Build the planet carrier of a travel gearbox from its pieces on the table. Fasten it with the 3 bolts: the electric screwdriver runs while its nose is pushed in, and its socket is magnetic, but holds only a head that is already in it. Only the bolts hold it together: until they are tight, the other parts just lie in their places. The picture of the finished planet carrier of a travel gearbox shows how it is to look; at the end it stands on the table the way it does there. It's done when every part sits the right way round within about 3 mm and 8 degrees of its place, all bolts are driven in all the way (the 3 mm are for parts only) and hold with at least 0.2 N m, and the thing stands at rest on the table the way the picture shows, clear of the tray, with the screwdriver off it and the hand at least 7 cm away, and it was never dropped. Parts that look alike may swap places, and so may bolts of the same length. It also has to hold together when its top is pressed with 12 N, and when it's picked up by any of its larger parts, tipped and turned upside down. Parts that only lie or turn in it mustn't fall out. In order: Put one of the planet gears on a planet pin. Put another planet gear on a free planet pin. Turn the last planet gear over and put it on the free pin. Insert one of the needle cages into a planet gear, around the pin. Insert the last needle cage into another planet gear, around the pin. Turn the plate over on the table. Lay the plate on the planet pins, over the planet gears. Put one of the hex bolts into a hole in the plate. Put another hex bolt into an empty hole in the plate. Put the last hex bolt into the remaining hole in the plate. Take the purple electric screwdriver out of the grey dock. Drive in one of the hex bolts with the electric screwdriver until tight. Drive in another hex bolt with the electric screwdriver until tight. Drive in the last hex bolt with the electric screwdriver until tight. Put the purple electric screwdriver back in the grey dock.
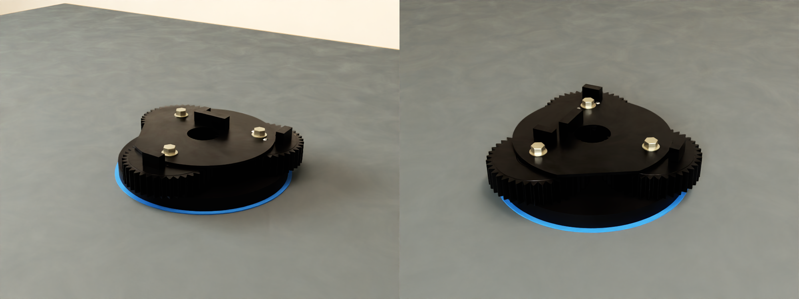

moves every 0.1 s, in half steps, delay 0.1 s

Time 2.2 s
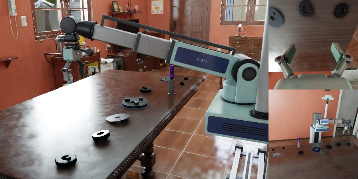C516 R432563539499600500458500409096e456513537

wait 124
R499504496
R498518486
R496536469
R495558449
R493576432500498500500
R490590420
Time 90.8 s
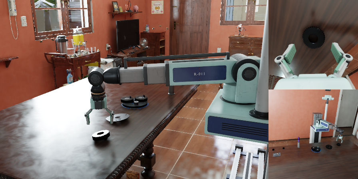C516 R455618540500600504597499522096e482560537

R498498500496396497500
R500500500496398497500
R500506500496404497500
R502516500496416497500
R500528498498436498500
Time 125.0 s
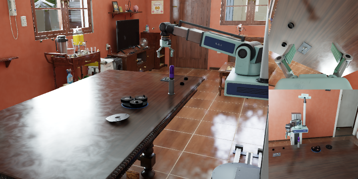C516 R557580770499600501403500475096e574528753

B500484500
hold
hold
hold
hold
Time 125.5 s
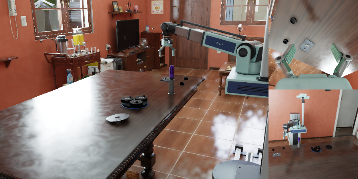C516 R559580775499600501403500475096e575528757

hold
hold
hold
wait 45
R504506499500500500497
R514518498
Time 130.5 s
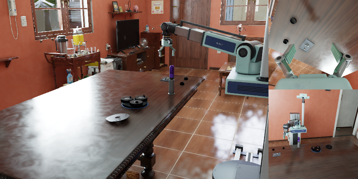C516 R559580775499600501403500475096e575528757

R531536498500500500490
R547558498
R563580500500500500494
R573598499
R579608500500500500493
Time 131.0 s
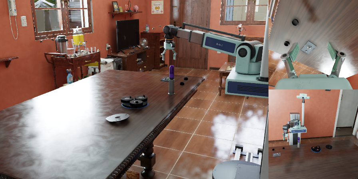C516 R566589775499600501403500475079e583537756

R581612498
R579612498502500500495
R579608496
R575604494502500500496
R567598495
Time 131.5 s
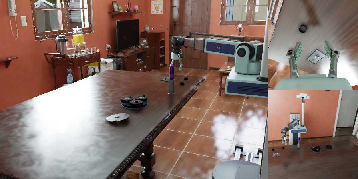C516 R581611775499600501403500475059e597555754

R555586495
R536570499
R522548499
R510528499
hold
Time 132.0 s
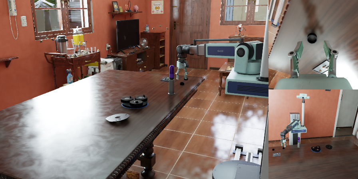C516 R590625774499600502403499475058e604566753

hold
R500502500
hold
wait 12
R500508500500502500490
R500520502
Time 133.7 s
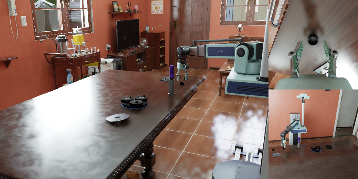C516 R590627774499600502403500475058e604567753

R499532504
R499536504
R500530502
hold
hold
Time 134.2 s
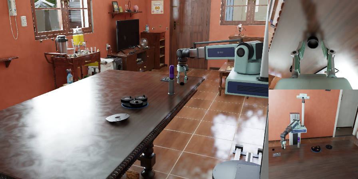C516 R590632774499600502403500476048e604571754

hold
R500502500500500500476
hold
hold
hold
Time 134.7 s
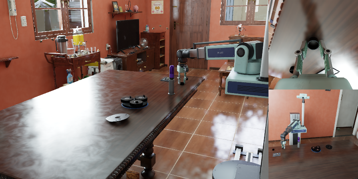C516 R590632774499600502403500476034e604571754

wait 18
R500494500
R500476500
R498454500
R495434495
R489422491
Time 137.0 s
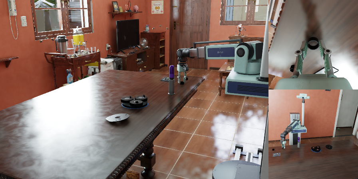C516 R590628774499600502403500476034e604567753

R477412487
R462412481
R439418474
R418432465500498498500
R399452457
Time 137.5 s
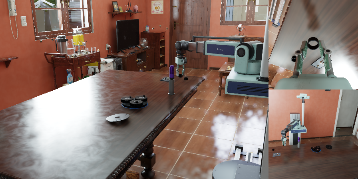C516 R584612771499600502403500476034e597554750

R388470449
R380484446498500498500
R376492443
R372496445
R370498443500500500500
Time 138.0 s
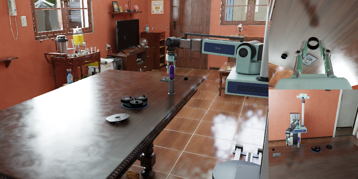C516 R562607762501600502403502475034e576551743

R368498442
R369498437500500500500
R372500429500500498500
R377500419
R385502406
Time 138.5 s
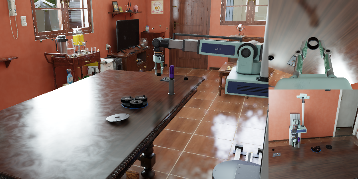C516 R537607750502600502403502475034e554551734

R395502395
R402504388500498500500
R410504383
R419502378500498498500
R428500374
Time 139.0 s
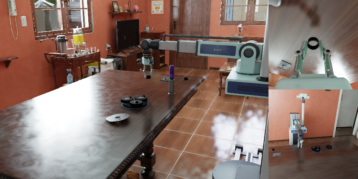C516 R518608730503600503403503475034e537551716

R439500367
R447500364
R456502361498500498500
R462502362
R466498362
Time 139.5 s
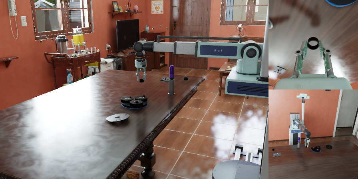C516 R507608704504600503403504474034e527551694

R470496361
R474498359
R478502356500500498500
R478504356
R480508360
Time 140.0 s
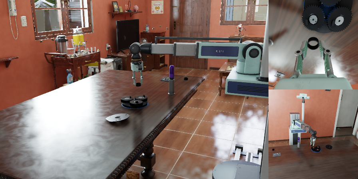C516 R501608678505600503403505475034e522551671

R479514366
R482528377
R484544393
R489556416
R493558447498500498500
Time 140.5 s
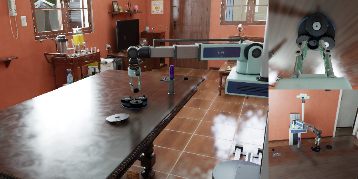C516 R498612654505600503403506475034e519556652

R498550471
R500532488
hold
hold
hold
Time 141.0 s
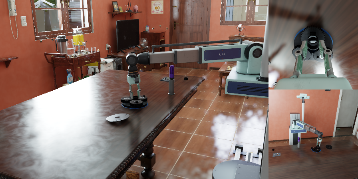C516 R497620649506600503404507475034e518562649

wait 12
R502500500500500502500
R504500503499500506500
R504502503499500510500
R503502504498500512500
R504502503498500514500
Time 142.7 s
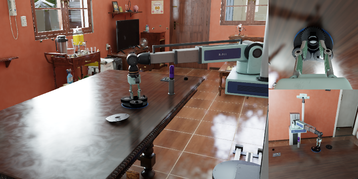C516 R498620649502600502403503474034e521562650

R504502503498500514500
R504504501498500514500
R504504503498500514500
R502504502498500514500
R504504503498498514500
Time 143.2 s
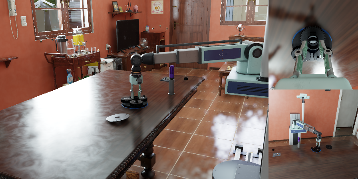C516 R498621649494600501403495474034e526562651

R504504501496498514500
R504504501496500514500
R504504501498500514500
R504504501498500512500
R504506499499500510500
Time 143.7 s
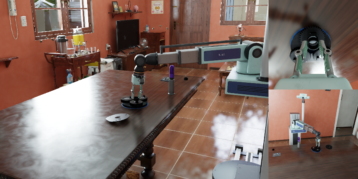C516 R499622650485599499405485474034e532563652

R504508497
R503510496499500504500
R501510496
R499508496502500502500
R501508496504500503500
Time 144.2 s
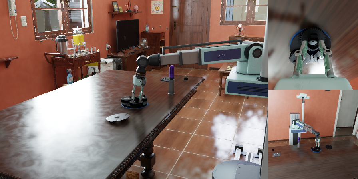C516 R499623649482598499405482474034e534565651

R503506496
R502508500496500499500
R501508504488500496500
R499510508483498492500
R497510508482498486500
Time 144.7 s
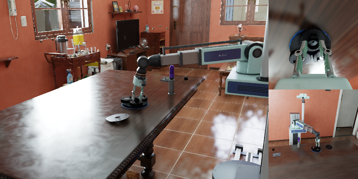C516 R499624649482598496405481474034e534565653

R493510507482498480500
R491504507485498476500
R488506502492498471500
R488506498500498468500
R489506494512498467500
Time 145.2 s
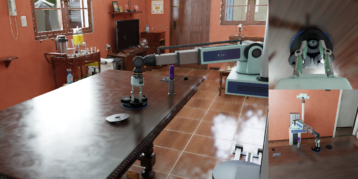C516 R499624650495599487404492474034e524566657

R491506493524498471500
R493502489533498478500
R499502490533498496500
R503504490526500516500
R507504495512500530500
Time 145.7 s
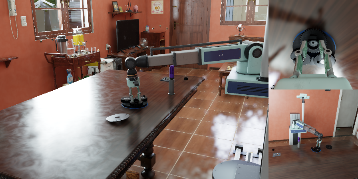C516 R498625649509599506404510474034e517566648

R508504499499500538500
R507502505486500530500
R505502507478500517500
R501502504484500500500
R498502500498500488500
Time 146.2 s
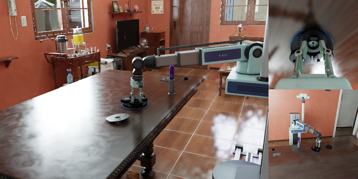C516 R499625649492600501404492474034e527566651

R498502498506500485500
hold
hold
hold
hold
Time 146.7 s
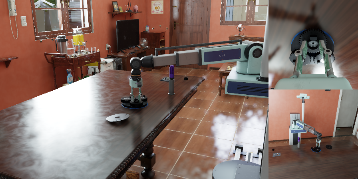C516 R498625649498600502403499474034e524566650

hold
hold
R502500500500500500515
R502500500500500500508
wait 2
R498498500
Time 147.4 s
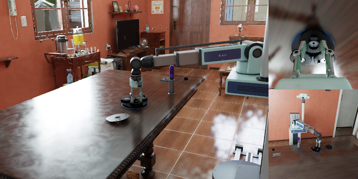C516 R499625649498600502403499474042e524566650

R498494500498500500500
R498490500
R500486502
R500486502
R500486502
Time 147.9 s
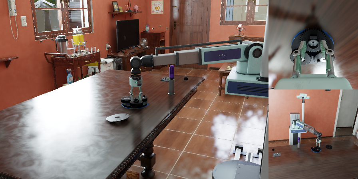C516 R498624649498600501403499474042e524565650

R500490502
hold
hold
R500500500500498500482
hold
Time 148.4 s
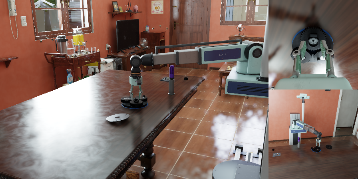C516 R498622649498600501404499474042e524564650

hold
hold
hold
R500504500
R500508498
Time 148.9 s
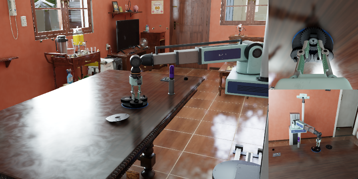C516 R498622649498600501404499473024e524564650

R500512498
R500512498
R500514498
R500516500
R500518500
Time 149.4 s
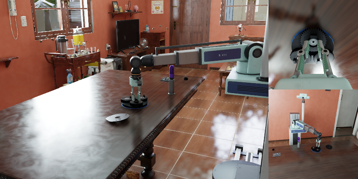C516 R498625649498600501404499473024e524566650

R500514500
R500510500
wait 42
R500500500
R500484500
R503466506500502500500
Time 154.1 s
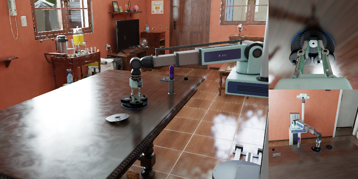C516 R498626649498600501404499473024e524567650

R512452530500504500500
R522452559500506500500
R534466593500510500500
R541480616500512500500
R544490629500512500500
